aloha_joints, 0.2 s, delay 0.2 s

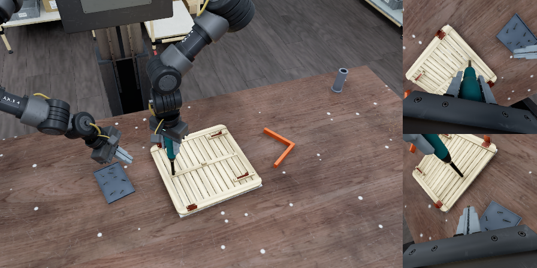R joints 72 32 -118 105 -21 -16 -88, 446 -83 103, 12 55 -83, 84 -50 -20, 2. L joints 94 1 -126 90 -55 4 -52, 496 53 170, 0 0 -100, -78 -63 0, 34. Torso joints 855. Base. Camera 1189 -86 1007, -63 22 -74, 32 95 1
[1.640, 0.012, -2.195, 1.568, -0.956, 0.074, -0.910, 0.31, 1.261, 0.559, -2.068, 1.838, -0.371, -0.274, -1.543, 0.02, 0.855, 0.000, 0.000, 0.000]

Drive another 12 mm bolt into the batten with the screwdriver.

[1.631, 0.011, -2.199, 1.559, -0.948, 0.068, -0.916, 0.00, 1.044, 0.651, -2.022, 1.817, 0.132, -0.074, -2.066, 0.03, 0.855, 0.000, 0.000, 0.000]
